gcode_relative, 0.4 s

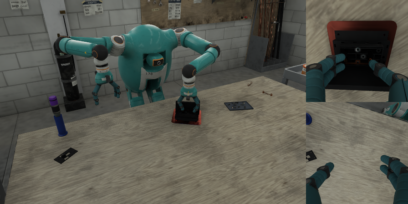R 440 -403 184, 0 0 -100, -31 95 0, 99, tips 0 -59 145, 12 58 147, -12 58 147. L 531 32 54, -5 8 -100, -62 -78 -3, 50, tips 0 34 145, 12 -33 147, -12 -34 147. Base. Camera 1410 -564 664, -81 35 -47, 41 91 -3

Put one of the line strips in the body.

T1 G91 G1 X0.0 Y0.0 Z0.0 A0.0 B0.0 C0.0 S99.7
T2 G91 G1 X1.1 Y-0.5 Z8.6 A0.0 B0.0 C0.0 S52.6
T2 M100 (thumb) 0.0 -2.5 0.1
